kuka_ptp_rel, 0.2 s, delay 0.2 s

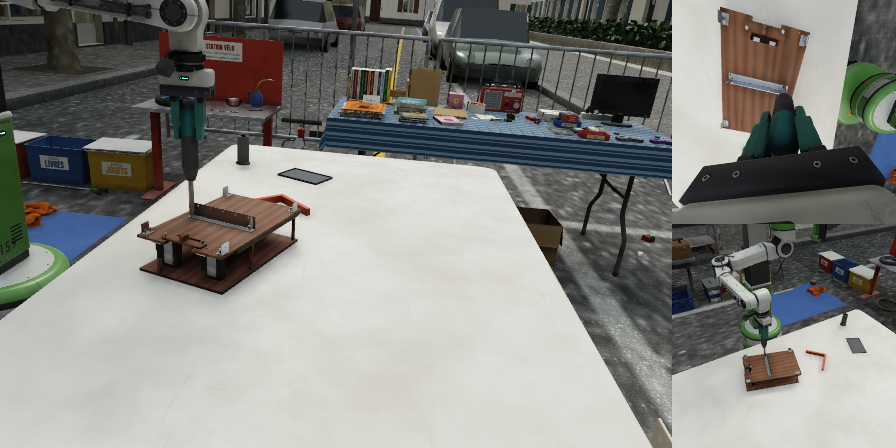R joints 97 82 -99 105 -101 83 93, 643 -287 1017, 0 0 -100, -99 -12 0, 32. Torso joints 544. Base. Camera 1051 -1332 1266, -9 93 -36, 99 13 7

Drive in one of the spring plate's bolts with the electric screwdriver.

PTP_REL {A1 -0.07, A2 0.26, A3 0.27, A4 0.22, A5 0.30, A6 0.22, A7 0.21}
GRIP(0.0)
